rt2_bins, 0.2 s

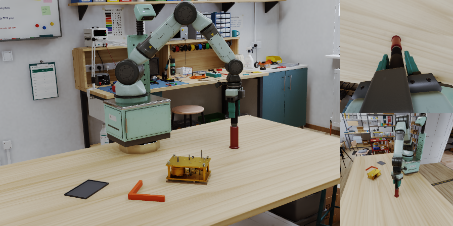R 280 359 164, 0 0 -100, 45 -89 0, 45. Camera 1736 -913 624, -82 52 -23, 54 84 -4

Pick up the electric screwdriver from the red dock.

0 128 128 126 128 128 128 134
